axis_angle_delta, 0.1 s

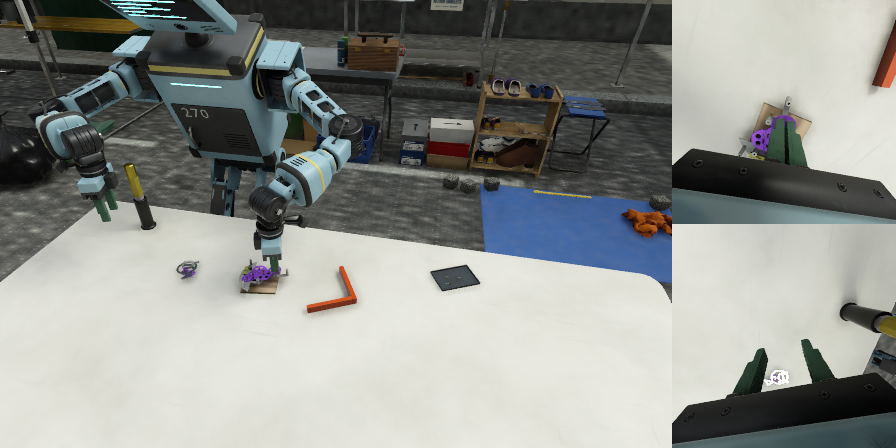R 540 -106 175, 0 0 -100, -95 -32 0, 48. L 532 359 57, -4 -2 -100, 94 34 -4, 2. Base. Camera 1324 721 818, -79 -19 -59, -23 97 -1

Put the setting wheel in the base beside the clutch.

right position: 0.0 0.0 0.0
left position: 0.1 0.0 -0.3; rotation: -0.47 0.88 -0.02 3.5; gripper: 0.0
base: 0.0 0.0 0.0
